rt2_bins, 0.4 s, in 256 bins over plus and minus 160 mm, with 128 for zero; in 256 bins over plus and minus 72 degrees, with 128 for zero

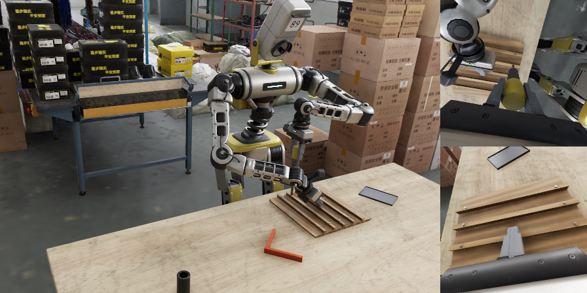R 401 68 37, -1 70 -71, 100 2 1, 0. L 283 15 210, 0 -3 -100, -100 2 0, 36. Base. Camera 1486 -1018 897, -80 45 -39, 47 88 5

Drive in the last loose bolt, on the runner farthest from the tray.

0 128 128 128 128 128 128 255 128 129 132 128 128 128 255 128 128 128
